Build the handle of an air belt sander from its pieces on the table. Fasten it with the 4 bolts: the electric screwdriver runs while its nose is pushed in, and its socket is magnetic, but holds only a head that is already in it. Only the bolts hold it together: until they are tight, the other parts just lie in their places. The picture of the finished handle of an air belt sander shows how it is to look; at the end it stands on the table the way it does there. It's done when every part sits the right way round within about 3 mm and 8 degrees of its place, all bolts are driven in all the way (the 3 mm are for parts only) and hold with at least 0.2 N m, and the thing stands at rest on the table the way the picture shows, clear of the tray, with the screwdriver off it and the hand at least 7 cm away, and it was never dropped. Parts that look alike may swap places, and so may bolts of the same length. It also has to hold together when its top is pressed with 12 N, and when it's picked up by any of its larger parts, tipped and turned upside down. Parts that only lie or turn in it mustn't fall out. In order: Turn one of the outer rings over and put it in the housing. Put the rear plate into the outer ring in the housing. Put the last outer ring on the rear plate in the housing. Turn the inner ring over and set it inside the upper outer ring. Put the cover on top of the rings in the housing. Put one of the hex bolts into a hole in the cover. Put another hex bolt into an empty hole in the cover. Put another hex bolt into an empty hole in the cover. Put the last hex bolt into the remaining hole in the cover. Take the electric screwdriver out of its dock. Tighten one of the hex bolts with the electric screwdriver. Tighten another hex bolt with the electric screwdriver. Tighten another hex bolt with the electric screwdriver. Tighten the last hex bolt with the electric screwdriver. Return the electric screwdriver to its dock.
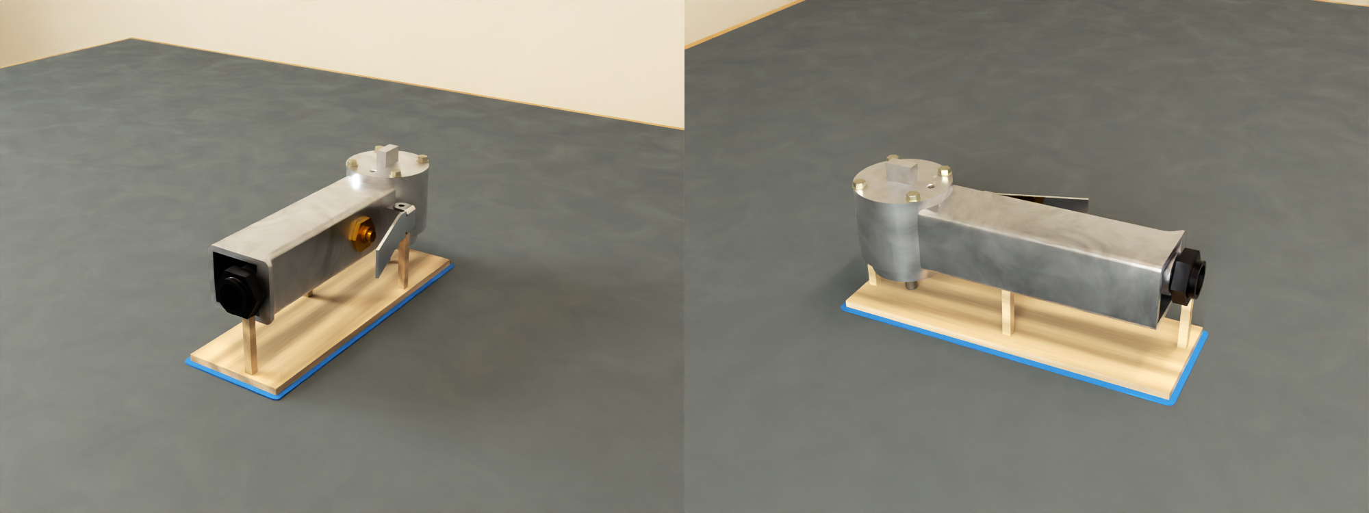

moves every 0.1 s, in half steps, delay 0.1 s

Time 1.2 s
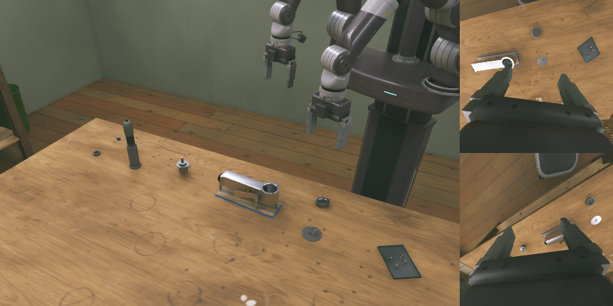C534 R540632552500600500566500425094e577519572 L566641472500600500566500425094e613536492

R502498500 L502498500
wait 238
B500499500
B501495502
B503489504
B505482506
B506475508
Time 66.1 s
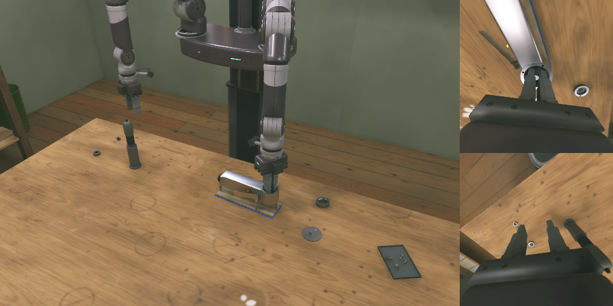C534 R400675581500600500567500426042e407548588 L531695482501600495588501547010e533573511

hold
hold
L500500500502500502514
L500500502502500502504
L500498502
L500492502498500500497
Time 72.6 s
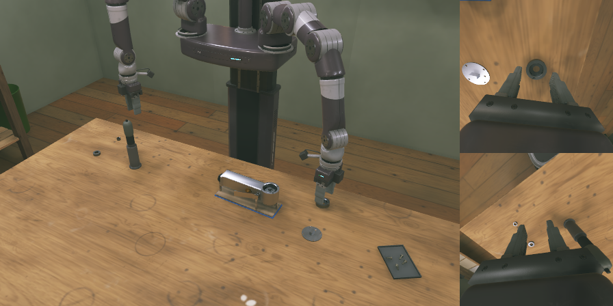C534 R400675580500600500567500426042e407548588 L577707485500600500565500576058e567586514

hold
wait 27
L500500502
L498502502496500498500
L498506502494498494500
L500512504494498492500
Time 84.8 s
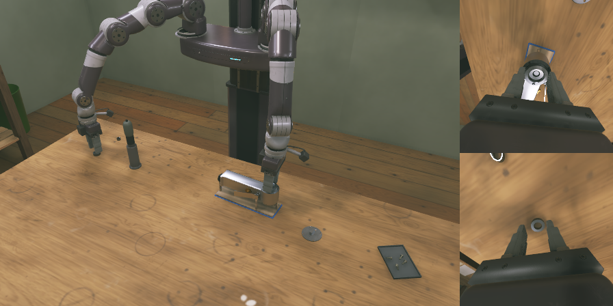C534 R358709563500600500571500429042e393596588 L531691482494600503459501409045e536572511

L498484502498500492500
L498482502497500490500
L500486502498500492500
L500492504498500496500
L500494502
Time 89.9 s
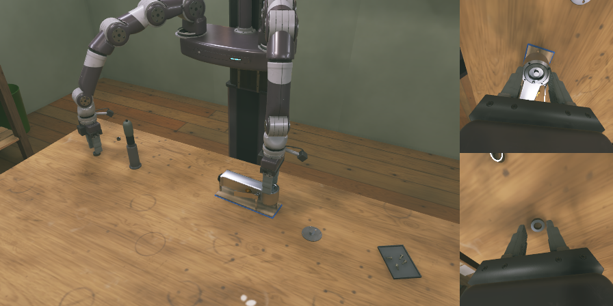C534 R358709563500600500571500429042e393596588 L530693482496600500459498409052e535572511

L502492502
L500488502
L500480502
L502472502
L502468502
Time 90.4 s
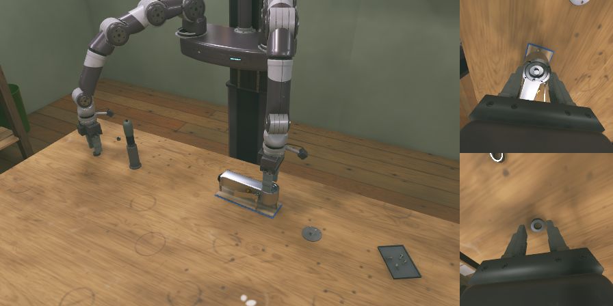C534 R358709563500600500571500429042e393596588 L530691482496600500459498409052e535570511

L500470502
L500478502
L500488500
L502494500
hold
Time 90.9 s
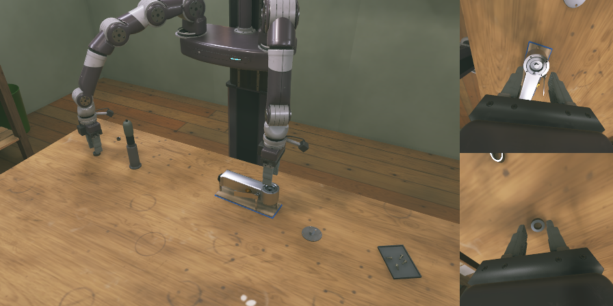C534 R358709563500600500571500429042e393596588 L530684482496600500459498409052e535564513

hold
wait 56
R502502500
R502508498
R502514498500498500500
R502516498
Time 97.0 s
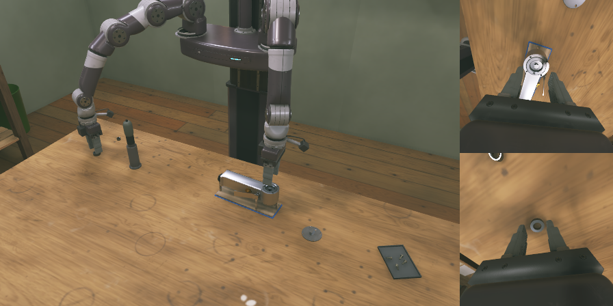C534 R358710562500600500571500429042e393598588 L530684482496600500459498409052e535564513

R500510500
R500504502
hold
hold
R502498500500500500460
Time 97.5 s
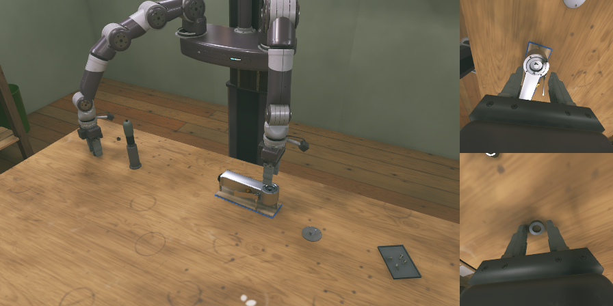C534 R358713562500600500571500430042e393601588 L530684482496600500459498409052e535564513

R502498500500500500460
R502498502500500500460
hold
hold
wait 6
R502486502
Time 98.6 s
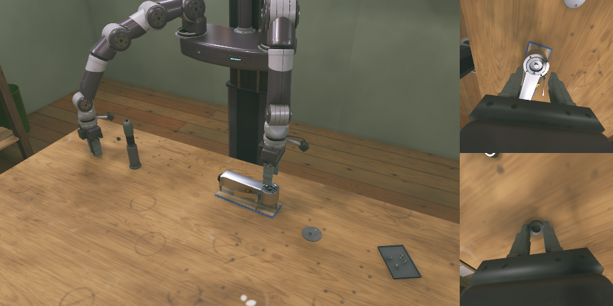C534 R358713562500600500571500430029e394601588 L530684482496600500459498409052e535564513

R502472502
R500448502
R500426504
R500414502
R500412500
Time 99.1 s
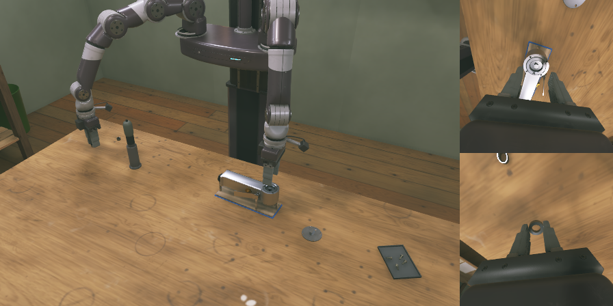C534 R358700562500600500571500430029e392589587 L530684482496600500459498409052e535564513

R500412500
R500412502
R500414504
R500412502
R502410502
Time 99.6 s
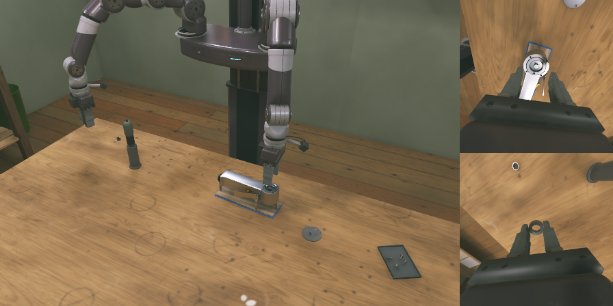C534 R358677562500600500571500430029e394568588 L530684482496600500459498409052e535564513

R502412502
R502416504
R500420502
R500438500
R502462500
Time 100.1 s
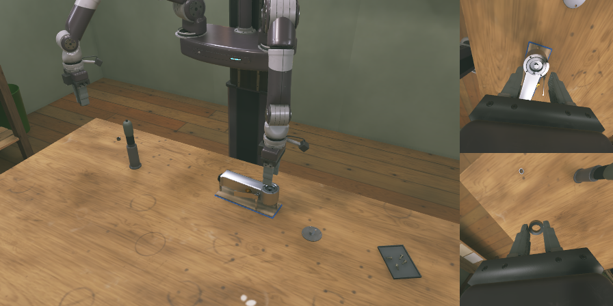C534 R358654562500600500571500430029e399550592 L530684482496600500459498409052e535564513

R500482502
R500494502
hold
hold
hold
B500506500
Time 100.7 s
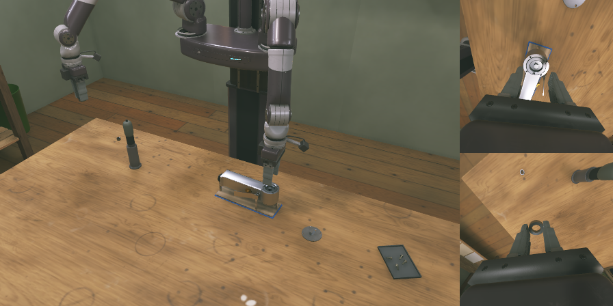C534 R358651562500600500571500430029e400547592 L530684482496600500459498409052e535564513

B500518500
B500530501
B499541501
B499550501
B499557502
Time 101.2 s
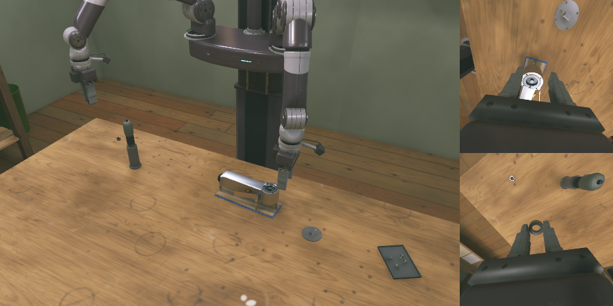C534 R371651555500600500572500430029e411547586 L544684475496600500460498408052e547564507

B499561502
R500498502 B500562501
B500561502
B499559502
B499552501
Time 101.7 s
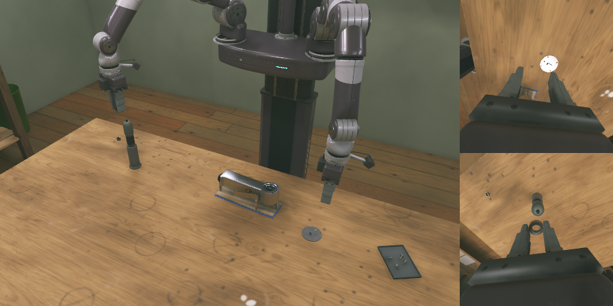C534 R402651538500600500572500431029e441547570 L575684459496600500460498408052e576564492

B499544501
B500534501
B500522501
B500511501
hold
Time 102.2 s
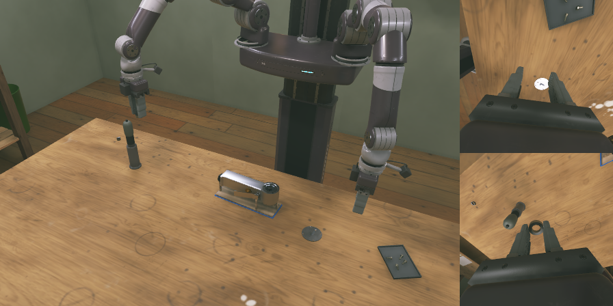C534 R420651528500600500572500431029e460547560 L593684451495600500461498408052e596564482

hold
hold
hold
hold
hold
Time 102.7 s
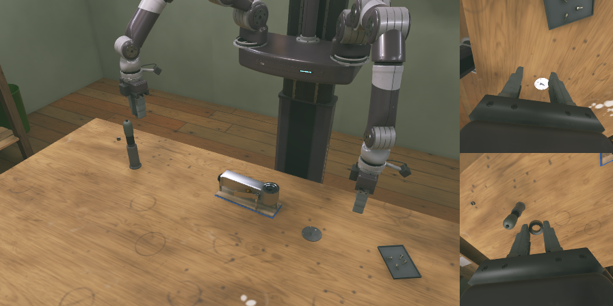C534 R419651529500600500572500431029e461547559 L593684451496600500461498408052e597564481

hold
hold
hold
hold
R504498502
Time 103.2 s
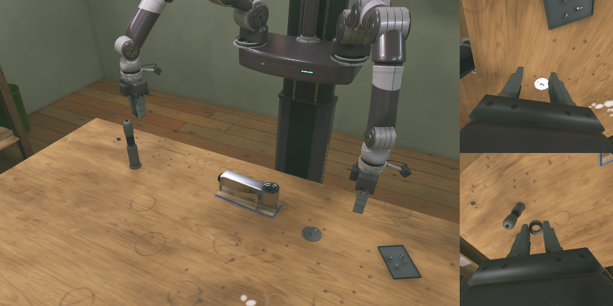C534 R419651529500600500572500431029e461547559 L593684451496600500461498408052e597564481

R512500497500496500500
R524504493500492500500
R545508484500486500500
R567514476500480500500
R583520472500472500500
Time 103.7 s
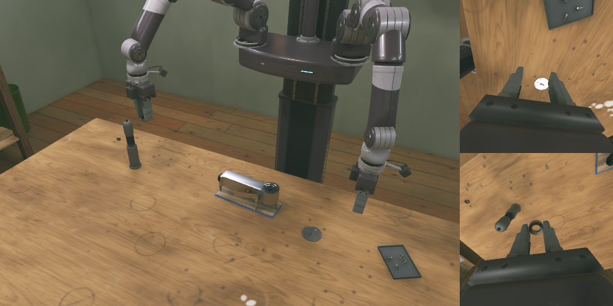C534 R427653526500600500578500437029e463546557 L593684451496600500461498408052e597564481

R592524467500468500500
R594524465500466498500
R592524465498466498500
R592524465498464498500
R592524465500464498500
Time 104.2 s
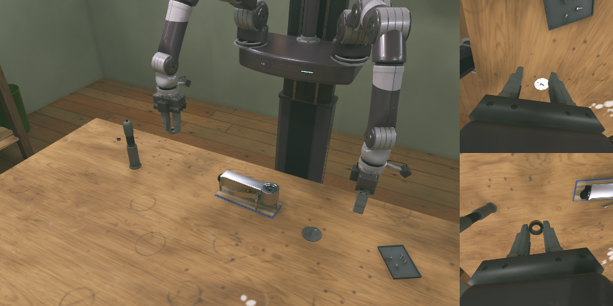C534 R452660516500600500593501464029e475545548 L593684451496600500461498408052e597564481

R592524463500464498500
R594524463498462498500
R596524465498462498500
R596526465498462500500
R592526463500462498500
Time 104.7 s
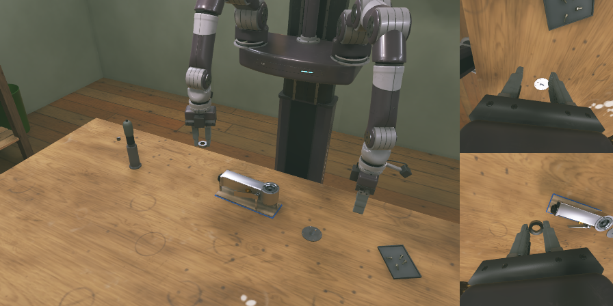C534 R478667505500600500600500499029e489548538 L593684451496600500461498408052e597564481

R590526461500462498500
R592526461498464498500
R596526461498464498500
R596526463498464498500
R596528463498464498500
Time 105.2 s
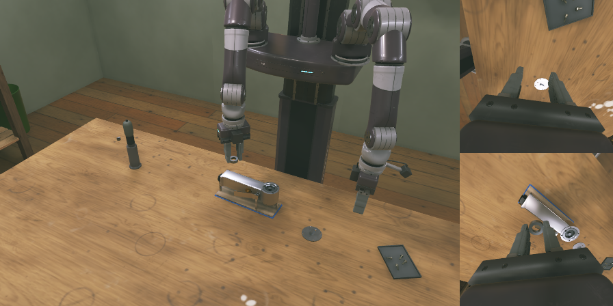C534 R504675494500600501594500534029e506556529 L593684451496600500461498408052e597564481

R592526461498466498500
R590524461500468498500
R574526468498474498500
R557530473498480498500
R535530484498486498500
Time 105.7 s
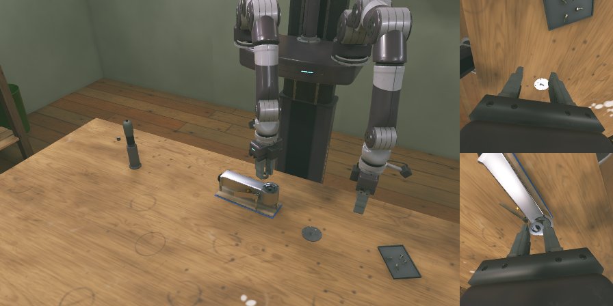C534 R527683484500600501580500560029e523568524 L593684451496600500461498408052e597564481

R518528493
R508520498498498500500
R502514500
hold
R498500504
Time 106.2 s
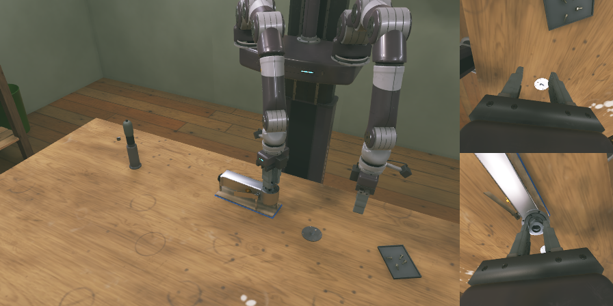C534 R531689482500600500577500564029e526576523 L593684451496600500461498408052e597564481

hold
hold
R498498502
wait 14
R500500502496500494500
R500502502487500487500
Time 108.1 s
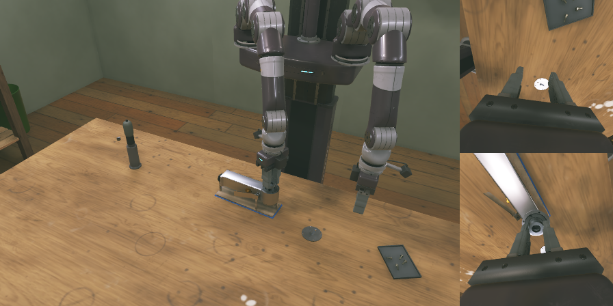C534 R531689482500600500577500564029e526576523 L593684451496600500461498408052e597564481

R500502504481500483500
R498502504479500481500
R496502502485500487500
R496502502494500494500
R500502502
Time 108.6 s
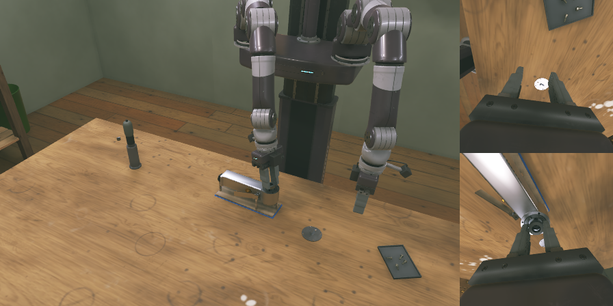C534 R531691482513598485577499564029e521574525 L593684451496600500461498408052e597564481

R500502502
hold
R496500504500500502500
R496500504504500504500
R498502504508500506500
